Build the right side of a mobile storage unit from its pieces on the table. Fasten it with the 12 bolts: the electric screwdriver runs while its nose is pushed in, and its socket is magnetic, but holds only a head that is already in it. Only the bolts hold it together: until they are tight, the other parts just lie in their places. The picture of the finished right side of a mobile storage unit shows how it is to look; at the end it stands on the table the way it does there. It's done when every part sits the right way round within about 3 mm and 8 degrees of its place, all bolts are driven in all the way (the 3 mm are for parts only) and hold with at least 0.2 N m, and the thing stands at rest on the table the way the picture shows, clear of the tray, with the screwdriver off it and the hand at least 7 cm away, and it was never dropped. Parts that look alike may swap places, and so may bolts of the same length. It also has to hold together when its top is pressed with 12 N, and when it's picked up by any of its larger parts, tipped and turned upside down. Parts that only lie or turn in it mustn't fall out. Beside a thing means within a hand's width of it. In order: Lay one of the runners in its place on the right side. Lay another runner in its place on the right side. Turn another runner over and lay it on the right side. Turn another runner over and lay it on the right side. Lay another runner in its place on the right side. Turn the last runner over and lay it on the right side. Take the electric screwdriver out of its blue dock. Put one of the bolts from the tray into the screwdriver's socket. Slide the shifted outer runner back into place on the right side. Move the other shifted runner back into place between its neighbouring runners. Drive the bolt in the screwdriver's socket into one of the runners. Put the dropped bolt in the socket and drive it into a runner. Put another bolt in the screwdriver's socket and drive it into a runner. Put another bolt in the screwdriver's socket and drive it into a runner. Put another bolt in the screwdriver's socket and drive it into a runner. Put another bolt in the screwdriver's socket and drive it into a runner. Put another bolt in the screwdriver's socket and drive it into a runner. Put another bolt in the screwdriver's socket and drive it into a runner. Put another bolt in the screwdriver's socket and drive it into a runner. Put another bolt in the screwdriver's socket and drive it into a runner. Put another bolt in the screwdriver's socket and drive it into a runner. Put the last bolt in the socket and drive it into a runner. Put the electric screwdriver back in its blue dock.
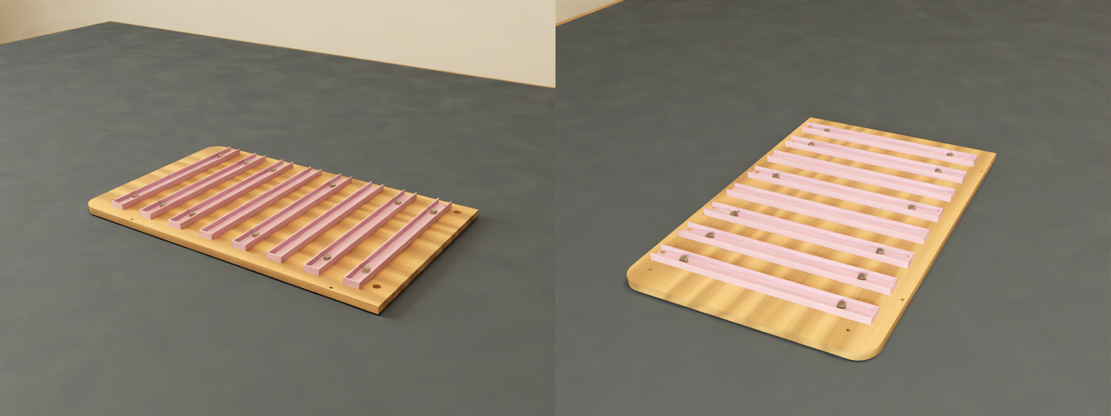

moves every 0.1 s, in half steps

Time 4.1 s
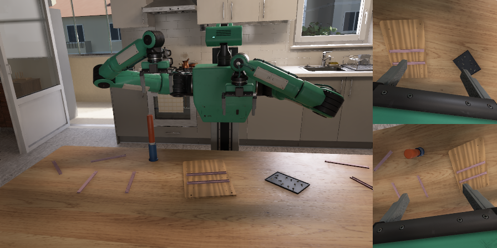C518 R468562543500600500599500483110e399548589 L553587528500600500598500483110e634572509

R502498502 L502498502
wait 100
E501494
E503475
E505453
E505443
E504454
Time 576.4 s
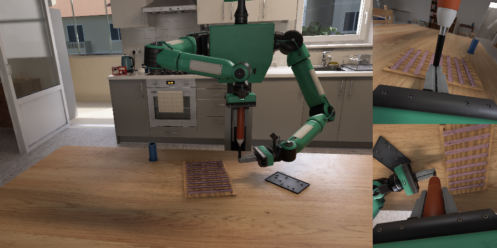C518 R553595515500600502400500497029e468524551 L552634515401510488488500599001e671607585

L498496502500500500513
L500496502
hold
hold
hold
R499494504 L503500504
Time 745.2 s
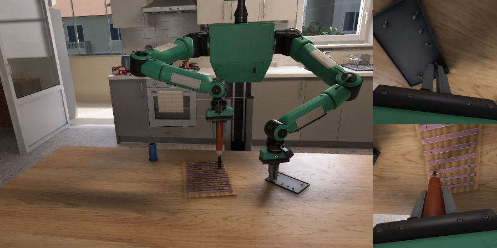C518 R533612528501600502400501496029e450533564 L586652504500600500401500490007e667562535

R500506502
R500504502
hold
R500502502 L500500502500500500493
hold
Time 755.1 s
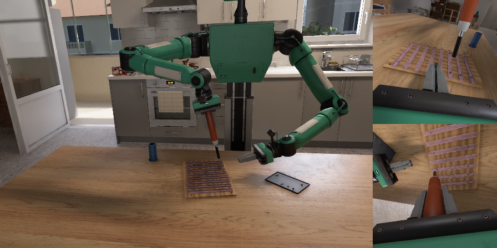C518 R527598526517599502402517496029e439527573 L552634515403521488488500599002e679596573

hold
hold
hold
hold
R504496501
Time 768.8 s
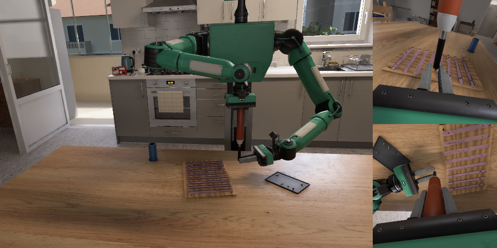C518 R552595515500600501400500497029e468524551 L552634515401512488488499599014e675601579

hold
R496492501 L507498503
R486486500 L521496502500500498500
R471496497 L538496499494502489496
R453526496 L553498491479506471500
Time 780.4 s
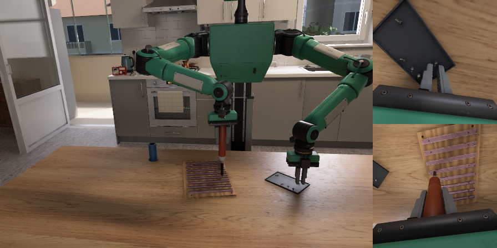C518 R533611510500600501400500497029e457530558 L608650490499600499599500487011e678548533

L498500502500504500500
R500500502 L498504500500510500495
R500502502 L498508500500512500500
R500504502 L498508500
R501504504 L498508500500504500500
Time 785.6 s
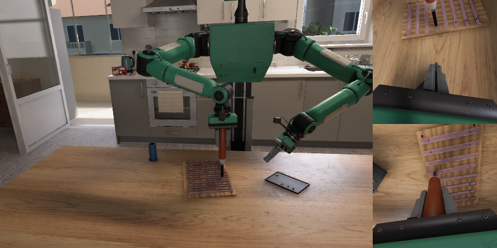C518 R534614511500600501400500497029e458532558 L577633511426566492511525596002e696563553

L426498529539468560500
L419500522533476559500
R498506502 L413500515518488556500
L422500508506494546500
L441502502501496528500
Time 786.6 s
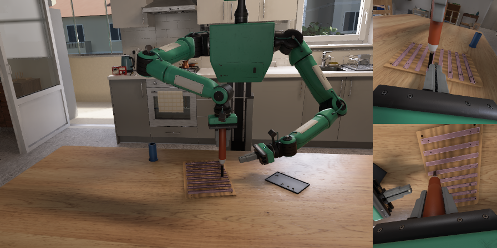C518 R534615511500600501400500497029e458532558 L552634515403520488487500599002e678598575

hold
R500506502
hold
hold
hold
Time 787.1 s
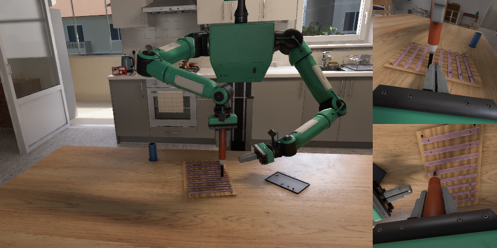C518 R534615511500600501400500497029e458532558 L552634515403520488488500599002e678598575

hold
hold
hold
hold
hold
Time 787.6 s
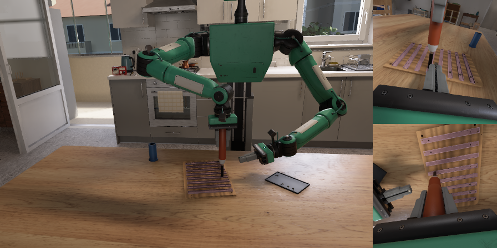C518 R534615511500600501400500496029e458532558 L552634515403520488488500599002e678598575

hold
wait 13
R494502503499500496500
R488496502500500490500
R476494502500500480500
R464496500501500471500
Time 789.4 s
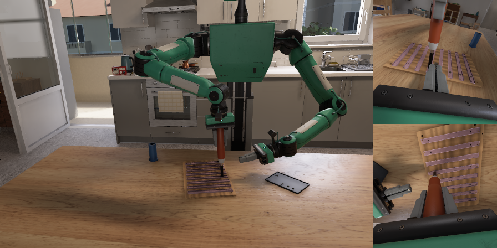C518 R531614511507600501400507496029e454533561 L552634515403520488488500599002e678598575

R458502501500500465500
R454504502502500465500
R456506502500500467500 L500498502
R462508501501500469500
R470506501500500476500
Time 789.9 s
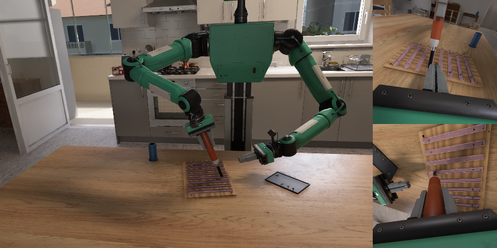C518 R520616510537593502407538496029e439541576 L552634515403521488488500599002e678598575

R480504500499500484500
R488494500
R494482501
R505462503499500508500
R515444505499500518500
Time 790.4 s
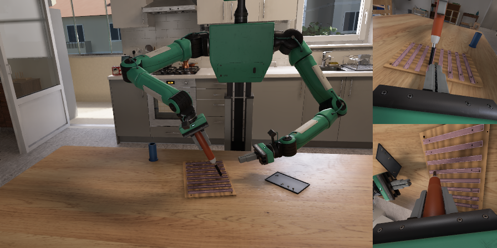C518 R517614510542591502409542496029e436541579 L552634515403520488488500599002e678598575

R533430504499500529500
R554428505498500537500e547436435
R570428506499500539500
R577434509499500539500
R580436514500500533500
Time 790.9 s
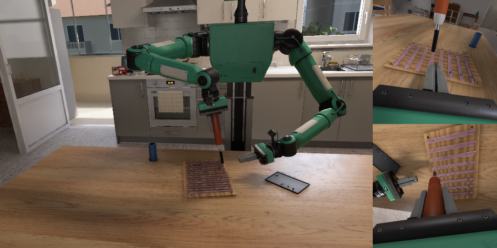C518 R530597511512599501401512496029e449525564 L552634515403520488488500599002e678598575

R580438518500500524500
R577452521498500514500
R576476525
R561498524
R540512517
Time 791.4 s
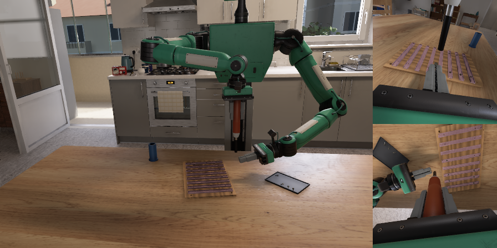C518 R550588517500600501400500496029e465519552 L552634515403520488488500599002e678598575

R518512509
hold
hold
hold
hold
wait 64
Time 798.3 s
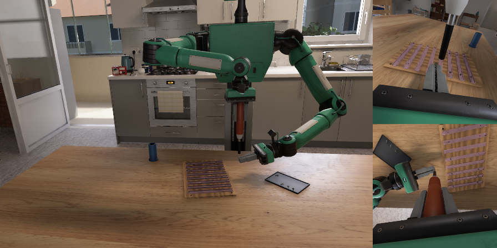C518 R552590517500600501400500496029e467520552 L552634515403520488488500599002e678598575

R500500500
R499504494
R499508492
R501510494
R500506500
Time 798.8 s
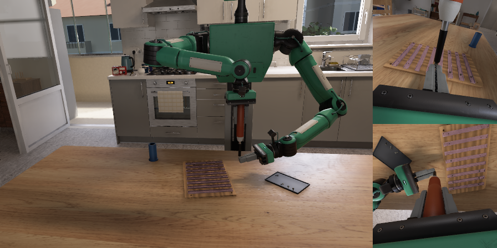C518 R553592516500600501400500496029e468521551 L552634515403520488488500599002e678598575

hold
hold
hold
R500498502
hold
hold
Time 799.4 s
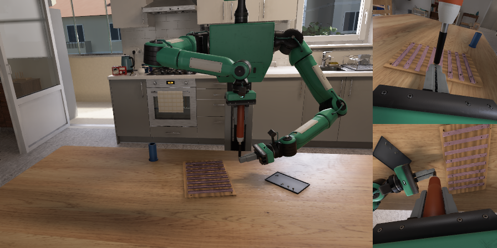C518 R553593516500600501400500496029e468522551 L552634515403520488488500599002e678598575

hold
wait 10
R498498502e504496497
R498502502 Le497502496
R498506502
R498506502
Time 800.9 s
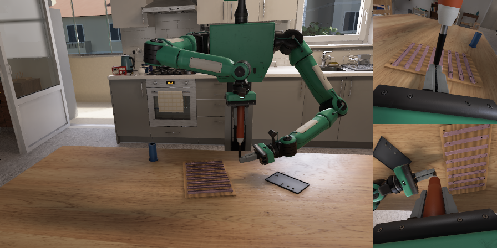C518 R553594516501600501400501496029e468521551 L553634515403521488488500599002e678598575

R497512505
R498510502
R498510502 L498492500499500506500
L496490501498500514500
L494490503498500523500
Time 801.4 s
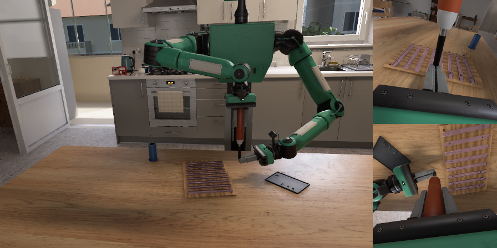C518 R552595515500600501400500496029e468522551 L552634515402516488488500599002e677600577

L496492503496500525500
L496494503496500521500
hold
R498500502 L498494502500500500500
R500496502 L500494502502500487500
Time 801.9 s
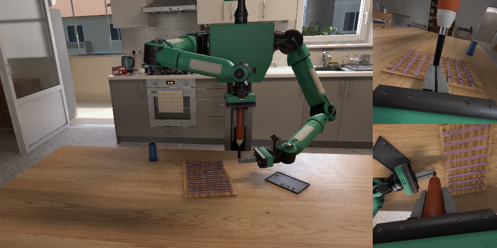C518 R552595516500600501400500496029e468522551 L552634515401507488488500599002e671606584

R501494504 L502494502502500486500
R501498504500500500500
hold
L498498502
hold
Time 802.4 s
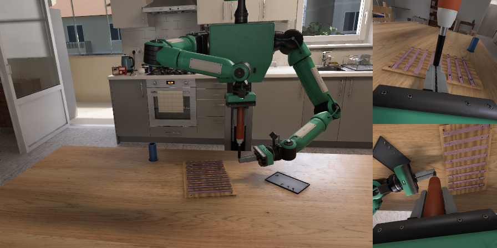C518 R552594516500600501400500496029e468521551 L552634515401512488488500599001e674603580

hold
L500496502
hold
hold
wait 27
L500496502500500500514
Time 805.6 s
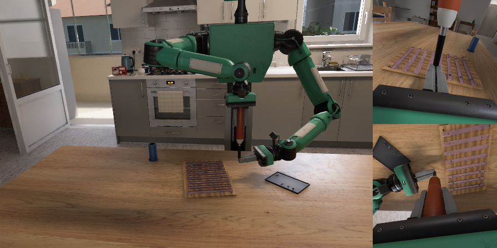C518 R552594516500600501400500496029e468521551 L552634515401512488488500599001e674603580

L500496502500500500513
hold
hold
hold
L498500502
R498494502 L500500502
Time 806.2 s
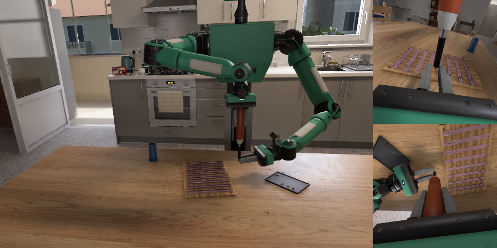C518 R552595516500600501400500496029e468522551 L552634515401512488488500599014e674602580

R490486502 L511498504503498495500
R478480500 L523498504509498492496
R453484498 L531496505527496481500
R433496498 L535498504545490470500
R422506497 L535498500551486467500
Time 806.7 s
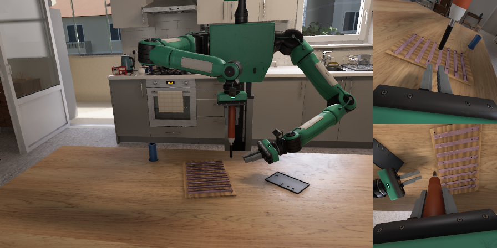C518 R541593515500600501400500496029e461520555 L559634516406531488481479596010e685591571

R427512499 L530502499547484469500
R433512500 L526502499544484472500e513384400
R441508500 L522502500538482475500e497394413
R449506499 L517502503533484478500e484402422
R455506500 L514500502529484479500e475408429
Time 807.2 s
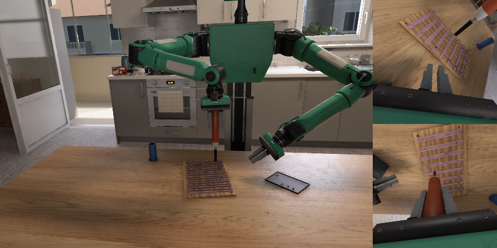C518 R526597514500600501400500496029e450521563 L565635515417554489460455580010e689561546

R457506499 L514502502529484479500
R447510499 L515502503532480476500e494486489
R431518500 L521504504539470469500
R423526501 L525506502544460464500
R425532501 L524506500546452461500
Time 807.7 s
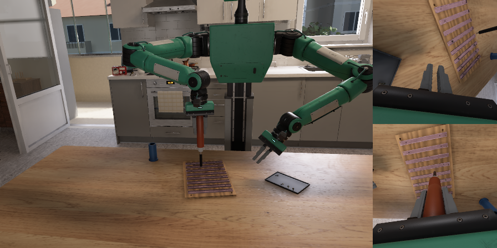C518 R509602513500600501400500496029e441524571 L570636514437577492430447548010e687555542

R437536499502500502500 L524508500544446460500
R457530497 L528506497539442457500
R478520500 L528508497535440457500
R492506501 L530510499531438458500
L531510501525434459500e453498476
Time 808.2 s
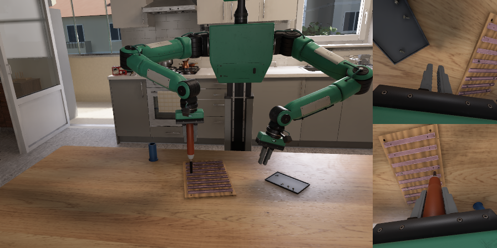C518 R501609513500600502400500496029e437527575 L577639513473596497405473487010e679556537

L530512499521432460500
L530514499516430465500
L533516500511426472500
L537518502507424481500e488514502
L538524499502428489500
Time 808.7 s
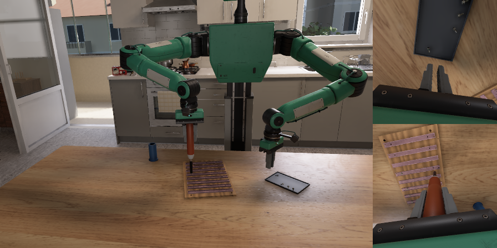C518 R501608513500600502400500496029e437526575 L586643513499600500430499428010e671558535

L535530500501438496500
L524532500500464500500
L512528500500486500500
L503516504
hold
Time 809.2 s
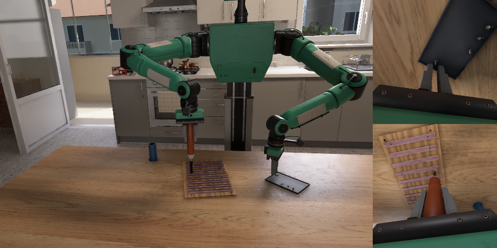C518 R501608513500600502400500496029e438526575 L590650513500600501449501414010e673562538

L500498502
hold
hold
hold
hold
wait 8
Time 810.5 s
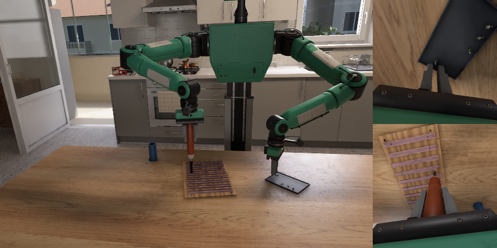C518 R501608513500600502400500496029e437526575 L590650512500600500448500414010e673562538

hold
hold
hold
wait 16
R502500498 L510498498498502500500
R502504489 L519500493498504500500
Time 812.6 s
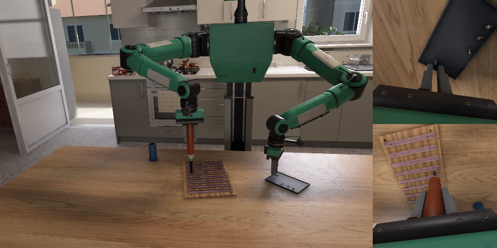C518 R501609512500600502400500496029e438527574 L590650512500600500448500415010e674562538

R506506487 L519502493
R506506487 L511506496
R503506493 L506508499
R502502500 L502508502
R500500502 L501504504
